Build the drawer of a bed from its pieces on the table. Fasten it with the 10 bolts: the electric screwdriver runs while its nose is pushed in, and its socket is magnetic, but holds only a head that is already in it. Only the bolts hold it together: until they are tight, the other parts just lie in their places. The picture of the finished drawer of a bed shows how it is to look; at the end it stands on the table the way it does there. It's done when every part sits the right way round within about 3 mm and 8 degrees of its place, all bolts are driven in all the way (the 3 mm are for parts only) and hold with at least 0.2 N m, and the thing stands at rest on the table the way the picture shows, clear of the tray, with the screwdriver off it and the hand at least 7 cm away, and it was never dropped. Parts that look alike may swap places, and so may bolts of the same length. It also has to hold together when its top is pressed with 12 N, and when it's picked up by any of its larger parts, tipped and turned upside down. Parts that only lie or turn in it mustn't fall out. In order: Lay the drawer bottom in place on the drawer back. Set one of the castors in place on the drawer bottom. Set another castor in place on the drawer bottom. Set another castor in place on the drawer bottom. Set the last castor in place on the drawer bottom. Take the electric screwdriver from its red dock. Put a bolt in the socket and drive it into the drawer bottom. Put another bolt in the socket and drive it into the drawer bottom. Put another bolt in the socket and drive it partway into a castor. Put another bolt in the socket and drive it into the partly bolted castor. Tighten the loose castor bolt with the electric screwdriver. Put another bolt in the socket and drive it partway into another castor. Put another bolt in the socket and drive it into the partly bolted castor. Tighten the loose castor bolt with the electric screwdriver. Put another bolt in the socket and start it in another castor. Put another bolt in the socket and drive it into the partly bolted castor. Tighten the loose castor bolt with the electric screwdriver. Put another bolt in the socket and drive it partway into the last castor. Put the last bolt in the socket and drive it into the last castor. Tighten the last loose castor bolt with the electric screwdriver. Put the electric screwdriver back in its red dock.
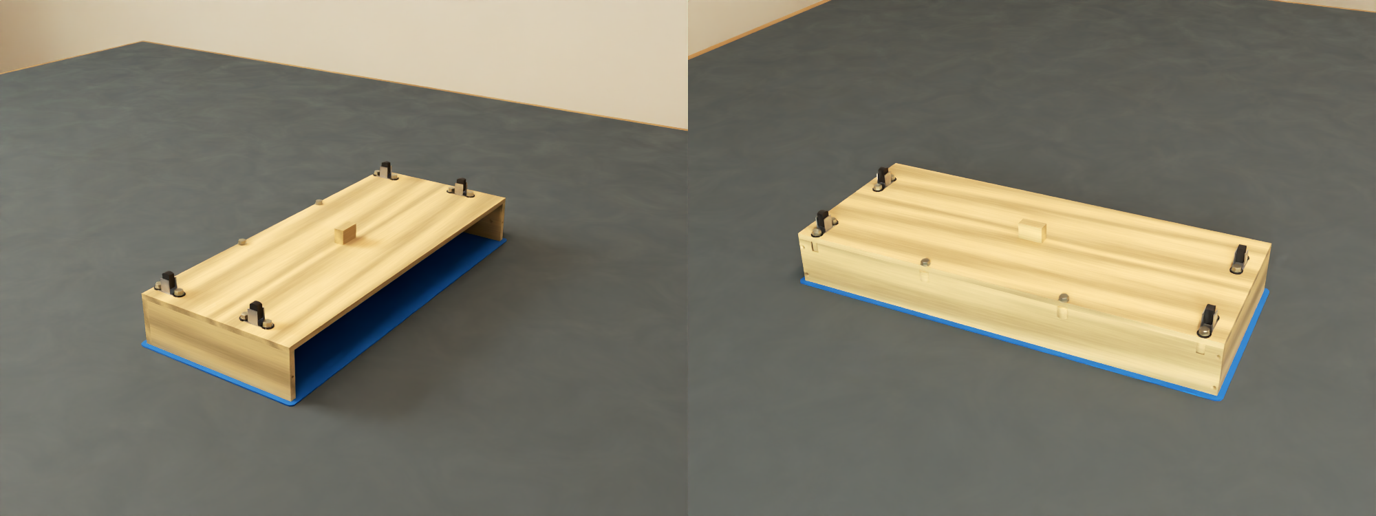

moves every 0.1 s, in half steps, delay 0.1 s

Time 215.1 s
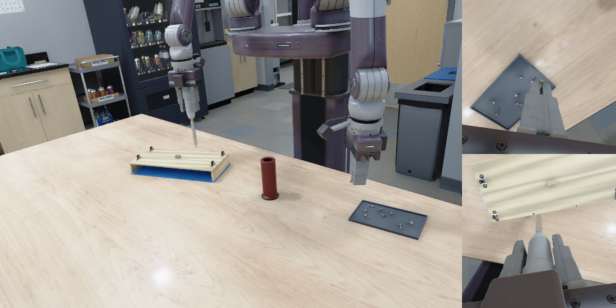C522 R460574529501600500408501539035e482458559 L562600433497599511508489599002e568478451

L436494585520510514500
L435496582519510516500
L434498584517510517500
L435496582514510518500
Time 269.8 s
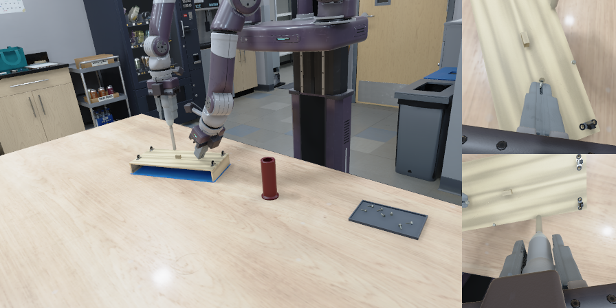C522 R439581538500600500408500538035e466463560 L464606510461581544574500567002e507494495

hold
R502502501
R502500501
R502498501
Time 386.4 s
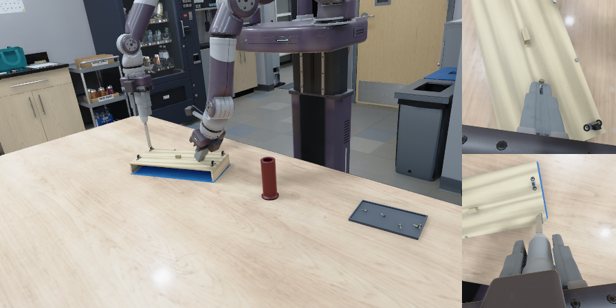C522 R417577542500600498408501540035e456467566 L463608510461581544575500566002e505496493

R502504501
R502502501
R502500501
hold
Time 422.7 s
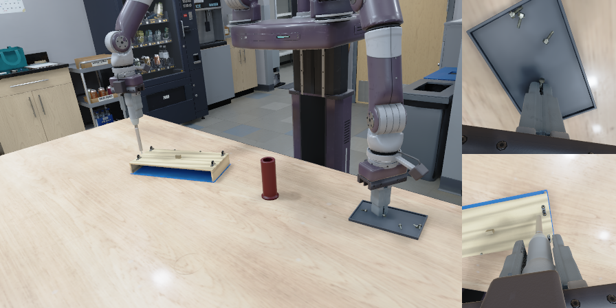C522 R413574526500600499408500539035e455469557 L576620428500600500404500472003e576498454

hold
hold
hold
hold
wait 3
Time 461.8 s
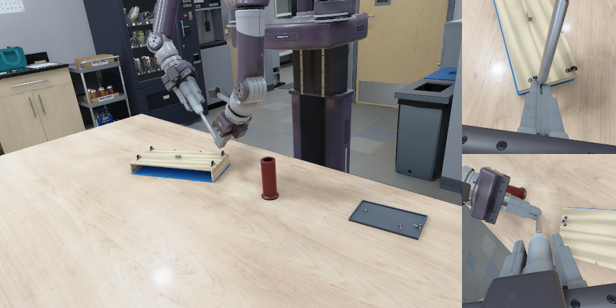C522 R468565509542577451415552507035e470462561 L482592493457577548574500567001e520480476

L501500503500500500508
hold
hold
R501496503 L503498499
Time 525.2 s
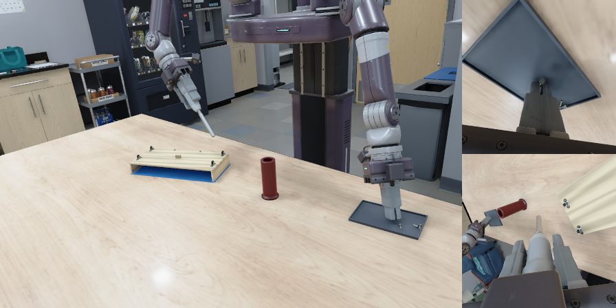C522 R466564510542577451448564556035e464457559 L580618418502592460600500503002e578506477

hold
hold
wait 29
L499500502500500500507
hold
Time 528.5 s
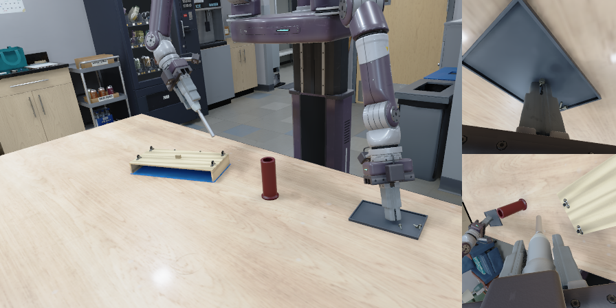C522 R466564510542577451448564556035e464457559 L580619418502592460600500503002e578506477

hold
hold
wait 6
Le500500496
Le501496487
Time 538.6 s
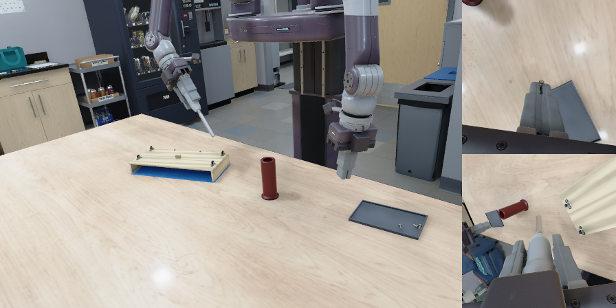C522 R466564509542576451449565557035e464457558 L555599441486598512597510524002e568479463

L428490574518478513500
L428492579519478511500
R501498503 L425494575517480510500
L423494570517484510500
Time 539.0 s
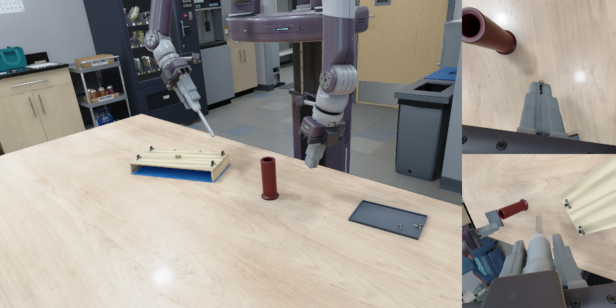C522 R466564509542576451449564557035e464457558 L539597457476595521590513541002e561478467

L425492571518486508500
L425492571518486508500
L422490567520486509500
L419488564521486508500
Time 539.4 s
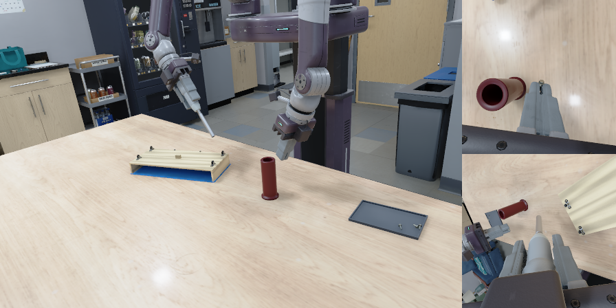C522 R466564509542576451449564557035e464457558 L523596472469590530584512552002e551478472

L415486553521488508500
L415484540519488507500
L412484536522488506500
L409486534522490506500
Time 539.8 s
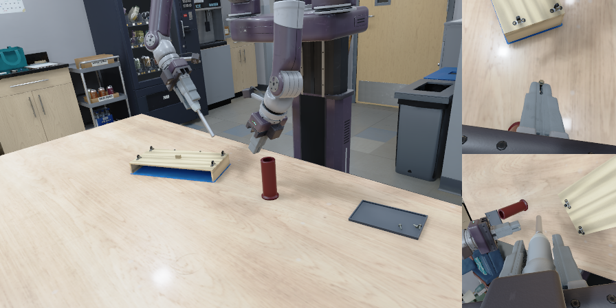C522 R466564509542576451449564557035e464457558 L504594482463584540579506561002e541479477

L417490532517492506500
L430490531514492504500
L447492528509494504500
L459496525
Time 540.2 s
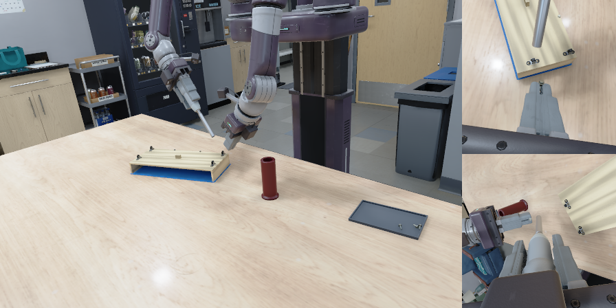C522 R465564509542576451449565557035e464457558 L488592489459578547575500566002e531483480

L476498522502498501500
L488498516
hold
L501500503
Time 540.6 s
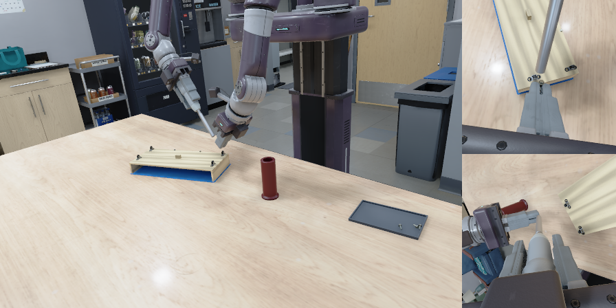C522 R465564510542576451449565557035e464457558 L483592493458577548574499567002e528484483

hold
L502498501
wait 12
R504498502
R505500503
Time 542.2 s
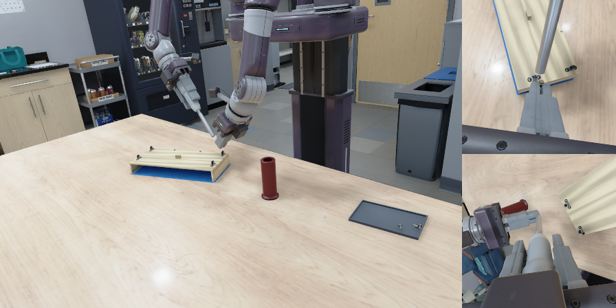C522 R465564509542576451449565557035e464457558 L483592493457577548574500567002e528484484

R507502503
R508502502
R507502499
R505502498
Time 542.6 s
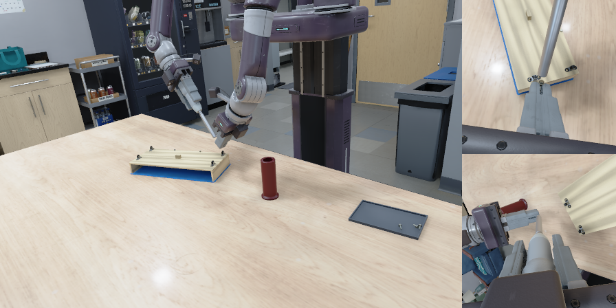C522 R467565510542576451449565557035e465458558 L483592493457577548574500567002e528484484

R505502498
hold
R502500501
R502500501
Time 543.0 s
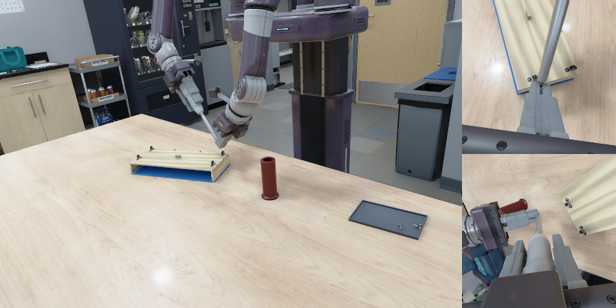C522 R467566509542576451449565557035e465458557 L483592493457577548574500567002e528484483

R503500499
R501496503
R501496503
L502496501
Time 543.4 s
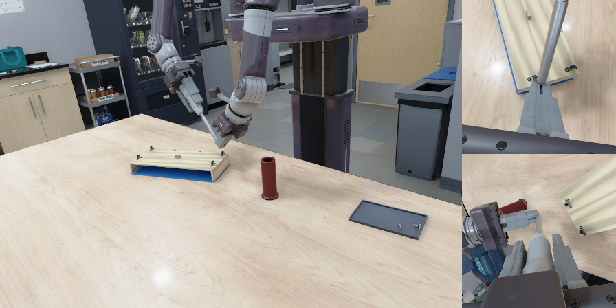C522 R467566509542576451449564557035e465459557 L483592493457577548574500567002e528484484

hold
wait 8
R502496501
R504496500
R504496500505510494500
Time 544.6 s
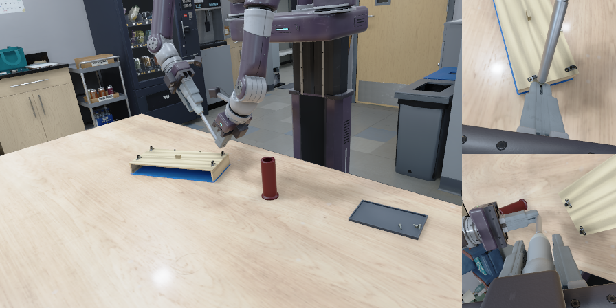C522 R467566509542576451449565557035e465459557 L483592493457577548574500567002e528484483

R504498502519534478500
R504500502530554465500
R504500502532562460500
R501500503527554466500
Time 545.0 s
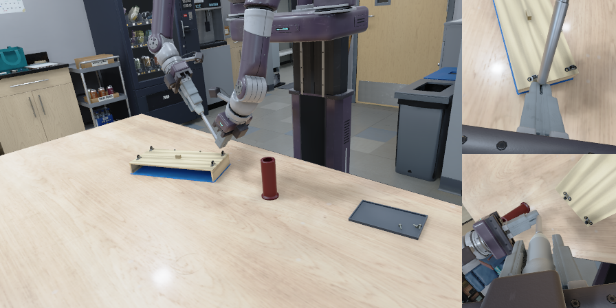C522 R468566509542577451474562574035e464458556 L483592492458577548574500567002e528484483

R502498501515528483500 L501498503
R502496501499496502500
R502496501481466522500
R502496501469446534500
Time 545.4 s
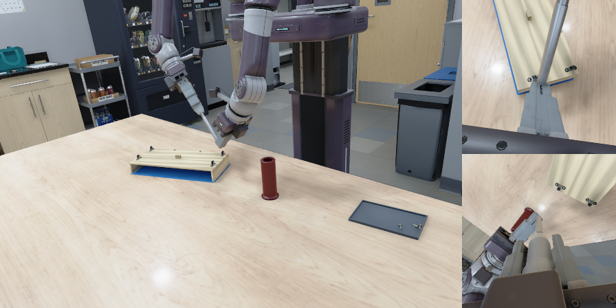C522 R468566509542577451499554584035e464458555 L483592493457577548574500567001e528484483

R502496501466438539500
R503496499466438539500
R503494499466438539500
R504494500465436541500
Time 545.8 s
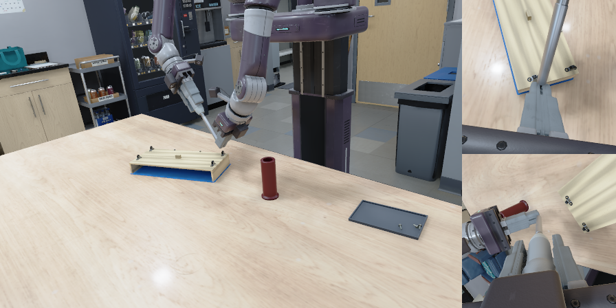C522 R468566508542576451450565558035e465459557 L483592493457577548574500567002e528484483

R504496502463438540500
R504496502469448532500
R504496502485472517500
hold
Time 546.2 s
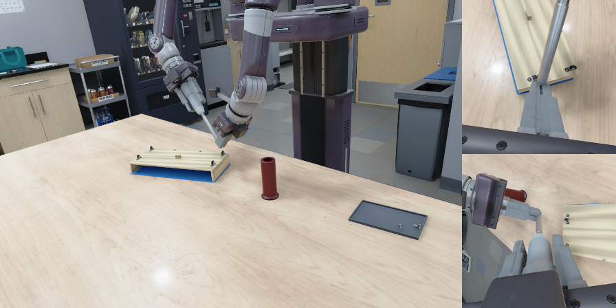C522 R468566508542576451416553511035e468460559 L483592493457577548574500567001e528484483

R501496503
R501496503
hold
hold
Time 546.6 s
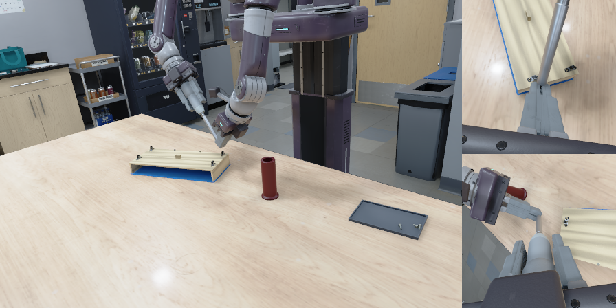C522 R469566508542576451415552508035e468460559 L483592493457577548574500567001e528484483

hold
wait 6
L502498501500500500514
L502500501500500500507
hold
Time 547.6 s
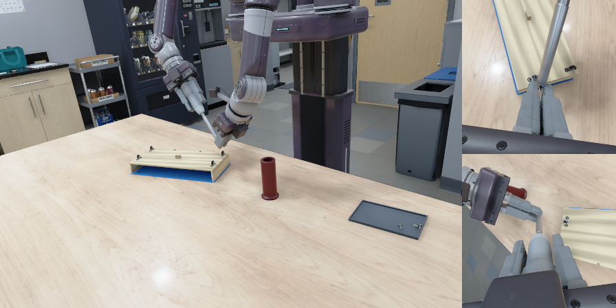C522 R469566508542576451415552508035e468460559 L483592493457577548574499567016e528484483

R501494503 L504498497
R497490505 L508494493
R494486508 L515494487
R492482512 L520496481
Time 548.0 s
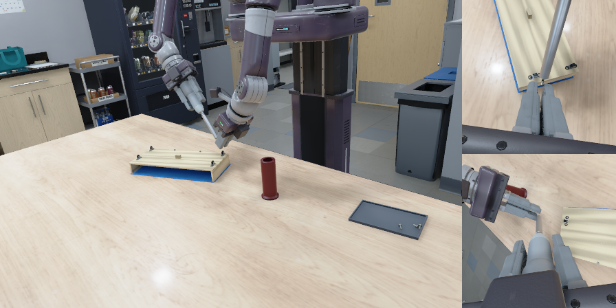C522 R468564509542576451415552508035e468459559 L484591491457577548574499567007e528484483

R491484509503500499500 L521498483501498498500
R494494504507502499500 L522500491503492495500
R497500496513504501500 L535500486504482486500
R499502493520504505500 L557502478508472479500
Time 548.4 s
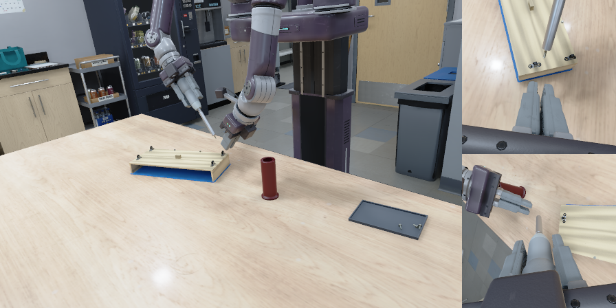C522 R466563510542578453415552511035e467457560 L489591488458577547571496570007e531483480

R502500492524504509500 L574504473510462474500
R505498489524502514500 L585508469514454471500
R508498488525500518500 L589508465514450469500
R510500487524500520500 L592508459515448467504
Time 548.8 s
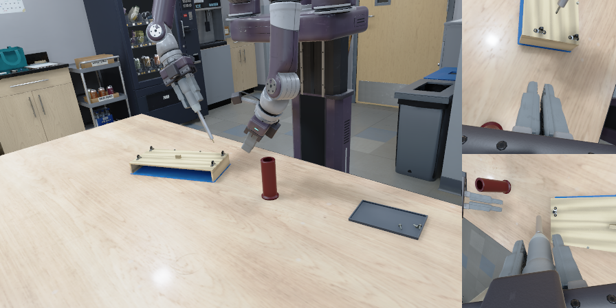C522 R466564508534589468412541521035e470454554 L505593481460581542544478587007e538480475

R512500488521500521500 L587506455514446469500
R513500491519500520500 L579506455513446473500
R512502493518502522500 L576506445510446474500
R514504493518504522500 L578508433508444473500
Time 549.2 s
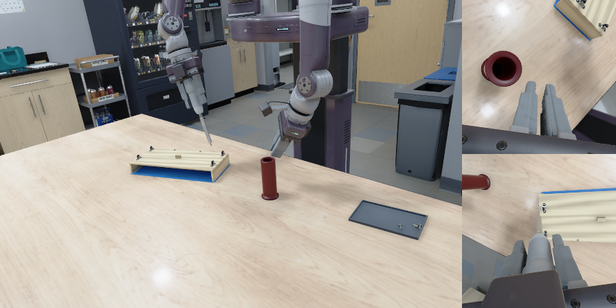C522 R469564505519597484406523527035e477450547 L523594471461585535501463593011e550478467

R515510492517506521500 L578510428505446471500
R513518491516510518500 L576512432503452470500
R511526492511512514500 L574512436501456470500
R508530493507512510500 L570510436497456468500
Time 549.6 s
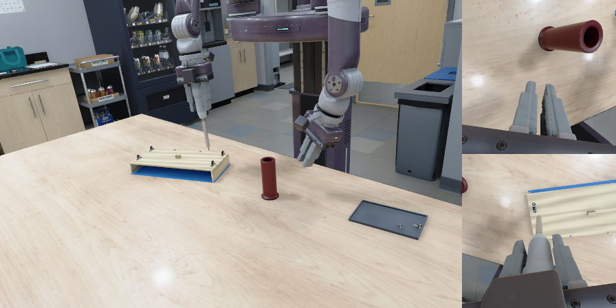C522 R472568503503600496406504534035e484450539 L540597455468591525458463583011e561477459

R506526496504508506500 L574508431495454464500
R505516498 L580506425493452463500
R504508500 L581504426493452468500
L578504428491454472500
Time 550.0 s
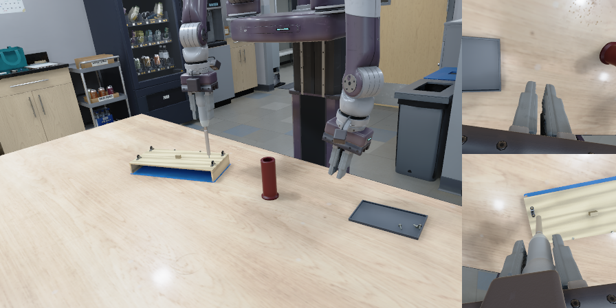C522 R473574501499600499408500538035e486455535 L556599439485598514425479563011e567477454

L574506431490454475500
L572506432487452481500
L565512438489456486500
L554520450491466491500
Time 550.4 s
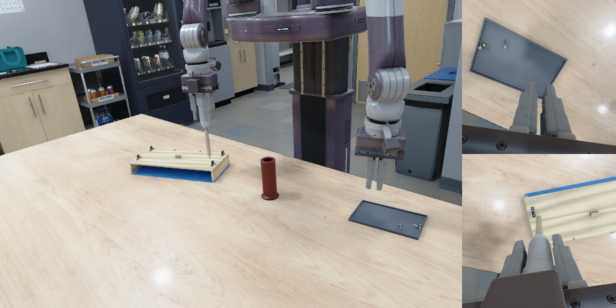C522 R473574501499600498408500538035e486456535 L572601424497600504406495533011e574479451

L544530463492478494500
L532536473495490496500
L521532483
L511520492
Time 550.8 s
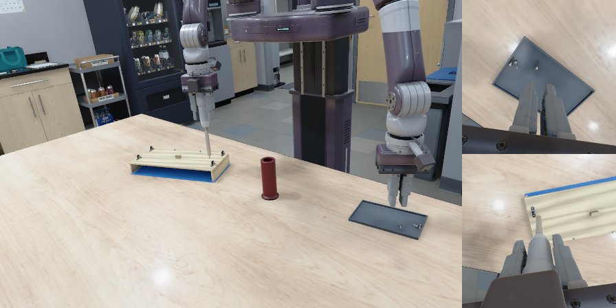C522 R473574501499600498408500538035e486456535 L581608416500600501402500520011e579489450

L504508497
hold
hold
hold
hold
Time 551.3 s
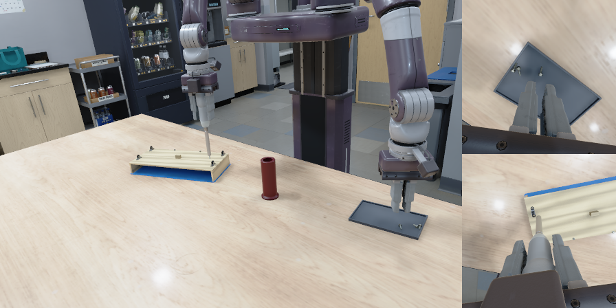C522 R473574501499600499408500538035e486456535 L582610415500600501402500520011e580493451

hold
hold
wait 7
L501500503500498500500
L499508502498496499500
